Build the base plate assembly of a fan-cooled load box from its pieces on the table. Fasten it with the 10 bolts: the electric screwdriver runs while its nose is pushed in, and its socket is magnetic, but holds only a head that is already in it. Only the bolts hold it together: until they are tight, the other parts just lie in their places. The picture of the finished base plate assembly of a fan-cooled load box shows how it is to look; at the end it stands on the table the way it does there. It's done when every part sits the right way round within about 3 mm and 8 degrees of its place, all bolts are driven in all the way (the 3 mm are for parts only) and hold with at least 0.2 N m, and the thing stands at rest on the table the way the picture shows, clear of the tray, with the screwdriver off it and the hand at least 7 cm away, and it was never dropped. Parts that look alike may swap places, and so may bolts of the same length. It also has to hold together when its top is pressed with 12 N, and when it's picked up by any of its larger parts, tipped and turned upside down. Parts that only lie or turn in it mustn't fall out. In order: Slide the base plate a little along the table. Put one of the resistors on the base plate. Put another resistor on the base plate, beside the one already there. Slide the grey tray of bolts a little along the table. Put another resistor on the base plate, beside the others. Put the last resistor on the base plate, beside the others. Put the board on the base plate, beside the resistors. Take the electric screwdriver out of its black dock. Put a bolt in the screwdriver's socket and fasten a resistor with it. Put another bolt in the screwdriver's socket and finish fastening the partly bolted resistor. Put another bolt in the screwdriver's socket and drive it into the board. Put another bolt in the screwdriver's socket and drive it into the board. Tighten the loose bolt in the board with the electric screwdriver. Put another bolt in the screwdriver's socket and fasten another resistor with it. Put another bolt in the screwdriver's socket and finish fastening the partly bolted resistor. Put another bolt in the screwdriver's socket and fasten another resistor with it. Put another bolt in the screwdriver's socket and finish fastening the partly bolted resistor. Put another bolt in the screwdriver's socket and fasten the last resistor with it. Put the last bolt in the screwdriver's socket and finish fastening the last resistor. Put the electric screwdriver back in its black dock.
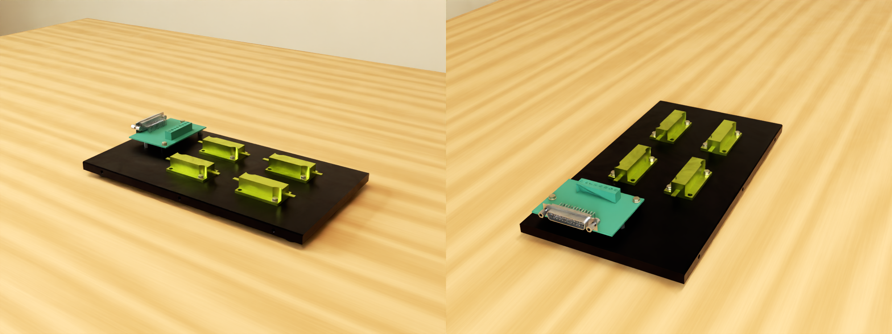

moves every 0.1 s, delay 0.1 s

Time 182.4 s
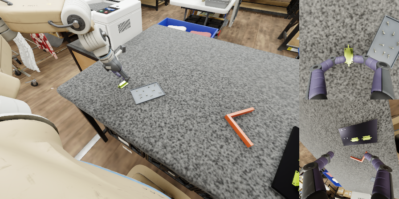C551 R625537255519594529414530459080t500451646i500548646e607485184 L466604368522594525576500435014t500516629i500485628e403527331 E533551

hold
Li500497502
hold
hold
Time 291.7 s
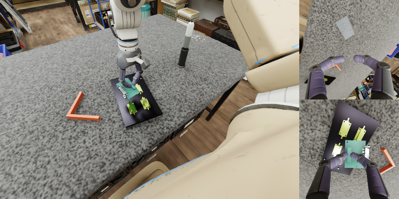C552 R483588339495600495423493437004t500490646i500511646e538504336 L374540246479594527411470535020t500518630i500482631e394486175 E463552

R501502516494534503500
R500501517493534503500
R500501517493535502500
R500501516494534501500
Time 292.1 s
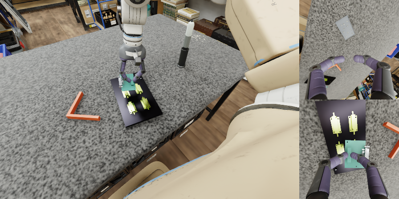C552 R482589346488599489402486484004t500490646i500511646e543509339 L374539246479594527411470535020t500518630i500482631e394486175 E463552

R501501516493534501500
R501501516493534501500
R501501516492534501500
R501500516492533500500e501504502
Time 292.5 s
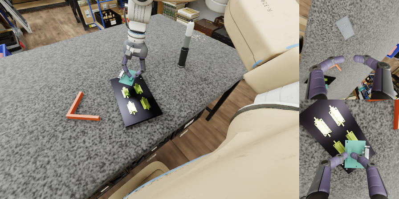C552 R481590353481597487407486534004t500490646i500510646e545514341 L374539246479594527411470535020t500518630i500482631e394486175 E463552

R501501516492534500500
R500501515492533500500e499504501
R501504514492532499500
R500504513493528499500
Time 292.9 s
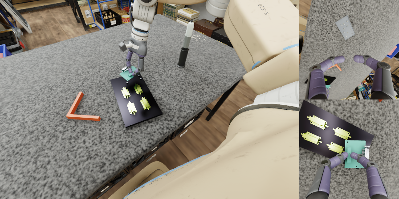C552 R481591361475596485435494576004t500490646i500510646e546517342 L374540246479594527411470535020t500518630i500482631e394486175 E463552

R500509510495522500500
R501512507496516500500
R502513504498510500500
R501512501499505500500
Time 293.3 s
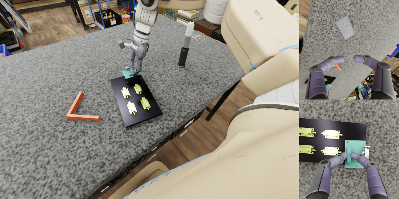C552 R481596365471595486460502592004t500490646i500510646e547521343 L374540246479594527411470535020t500518630i500482631e394486175 E463552

R500509499
R500506499
R501502499
R501500499
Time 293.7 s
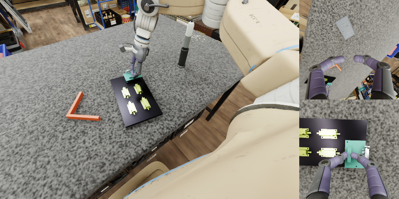C552 R481600365471595486463502593004t500490646i500510646e547524344 L374540246479594527411470535020t500518630i500482631e394486175 E463552

hold
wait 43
R501500499500501501500
R502502499
R502503499499501502500
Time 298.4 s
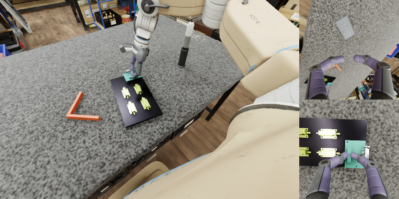C552 R481600365470595486463502593004t500490646i500510646e547524344 L374540246479594527411470535020t500518630i500482631e394486175 E463552

R501503499
hold
hold
R501499499
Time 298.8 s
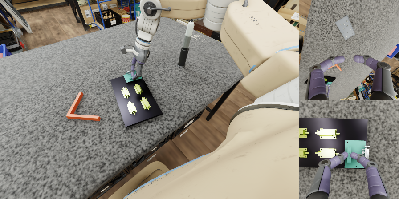C552 R481602365469594486464502593004t500490646i500510646e548526345 L374540246479594527411470535020t500518630i500482631e394486175 E463552

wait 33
R501499499501500500500
hold
R500500498
hold
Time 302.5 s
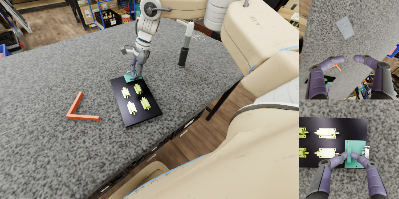C552 R481602365469594486464501593004t500490646i500510646e549526345 L374540246479594527411470535020t500518630i500482631e394486175 E463552

R501501499
hold
R501501499
R501502499
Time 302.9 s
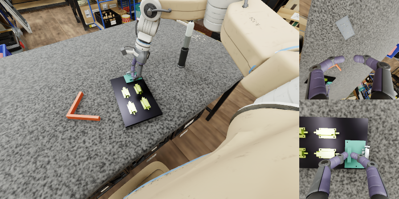C552 R481603365469594486464501593004t500490646i500510646e549526345 L374540246479594527411470535020t500518630i500482631e394486175 E463552

R501503499
R501498499
hold
hold
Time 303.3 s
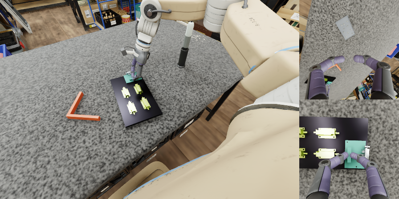C552 R481603365469594486464501593001t500491645i500509646e549527345 L374540246479594527411470535020t500518630i500482631e394486175 E463552

R501499499
hold
hold
hold
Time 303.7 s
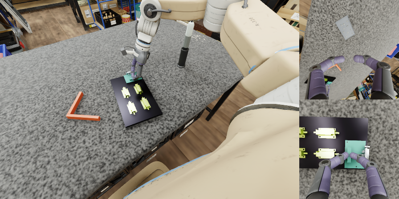C552 R481603365469594486464501593001t500491645i500509646e549527345 L374540246479594527411470535020t500518630i500482631e394486175 E463552

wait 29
Rt500507497i500490495
Rt500502499i500496499
Rt500499500i500501500
Rt500497500i500503500
Rt500494500i500506500
Rt500490501i500510501
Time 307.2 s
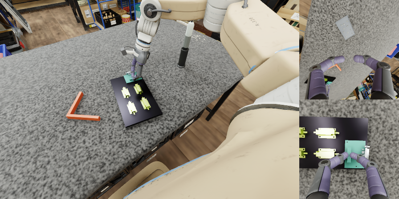C552 R481603365469594486464501593003t500490645i500510646e549527345 L374540246479594527411470535020t500518630i500482631e394486175 E463552

Ri500509501
Rt500495501
Rt500497500i500504500
Ri500503500
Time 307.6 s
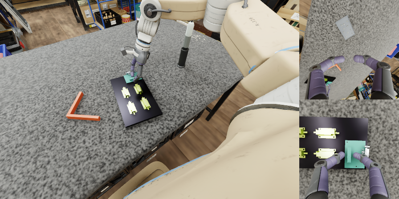C552 R481603365469594486464501593022t500480646i500519646e549527345 L374540246479594527411470535020t500518630i500482631e394486175 E463552

Ri500503500
R501496499
R501492499
R501486499i500500501
R501482498i500499500
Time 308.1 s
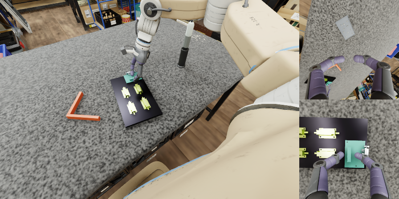C552 R481602365469594486464501593027t500478646i500522646e549526345 L374540246479594527411470535020t500518630i500482631e394486175 E463552

R501484498
R501489499i500499500
R501494500
R501497499
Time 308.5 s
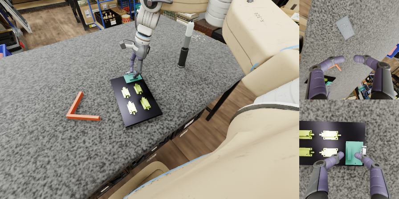C552 R481596365469594487464501593026t500478646i500521646e549523344 L374540246479594527411470535020t500518630i500482631e394486175 E463552

hold
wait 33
R501497499 L501497499
R501492499 L501492499e502492502
R500484499e494497500 L501485499e502484501
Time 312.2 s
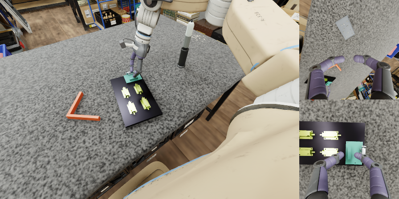C552 R481595365469594486464501593026t500478646i500521647e549523344 L374539246479594527411470535020t500518630i500482631e394486175 E463552

R500477499 L502478499e501478501
R502474499e492488499 L501474499e500474502
R501470499 L501469499e500470502
R501467499 L501466499e499466502
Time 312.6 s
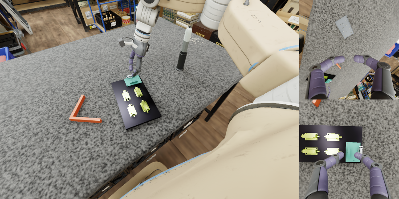C552 R480594366469594487464501593026t500478646i500521647e547526345 L373539247479594528411470535020t500518630i500482631e394485176 E463552

R501464499 L501465499e497463501
R501465498e493470498 L501466499e495461501
R501468498e493471498 L501467499e493461500
R501473499e493473499 L501471500e490463500
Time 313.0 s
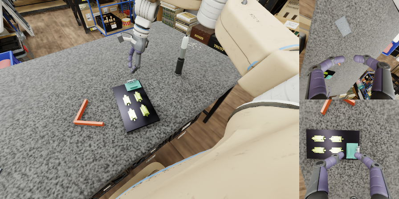C552 R479590367469594487464501593026t500478646i500521647e545525345 L372535248479594528411470535020t500518630i500482631e396483177 E463552

R501477499e494477500 L500476500e488466500
R501484499 L500483499e487473499
R501490498 L501490499e487480499
Re495497501 Le490488499
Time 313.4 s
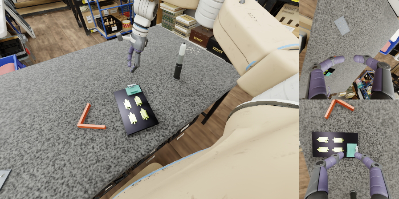C552 R479591368469594486464502593026t500478646i500521647e543525345 L372535249479594528411470535020t500518630i500482631e396483179 E463552

hold
hold
hold
hold
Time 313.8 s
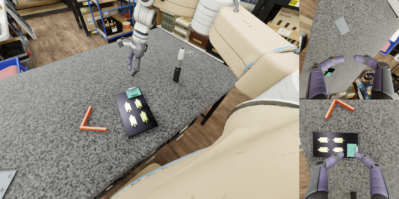C552 R478596369469594486464502593026t500478646i500521647e543530346 L371540249479594527411470535020t500518630i500482631e393486178 E463552

hold
hold
Rt500497500i500503500
R504499500502498500500t500495500i500505500
R509500501504495499500t500498500i500502500
